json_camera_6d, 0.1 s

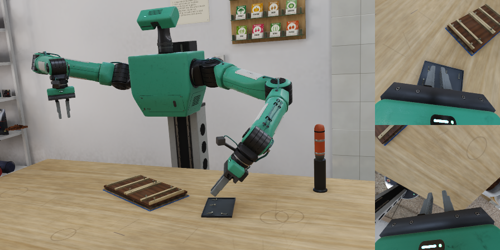R -533 -42 1738, 8 98 20, -94 14 -31, 24. L 88 208 1277, -60 77 22, 10 -20 97, 13. Base. Camera 528, -8 -98 -19
{"right": {"position": [-0.533, -0.042, 1.738], "rotation": [0.332, 0.161, -0.930, -0.940, 0.142, -0.311], "gripper": 0.024}, "left": {"position": [0.088, 0.208, 1.277], "rotation": [-0.796, -0.604, -0.041, 0.103, -0.201, 0.974], "gripper": 0.013}, "base": [0.000, 0.000, 0.000]}

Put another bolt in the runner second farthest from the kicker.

{"right": {"position": [-0.532, -0.042, 1.738], "rotation": [0.332, 0.160, -0.930, -0.940, 0.142, -0.311], "gripper": 0.024}, "left": {"position": [0.094, 0.216, 1.306], "rotation": [-0.792, -0.611, -0.009, 0.146, -0.204, 0.968], "gripper": 0.013}, "base": [0.000, 0.000, 0.000]}
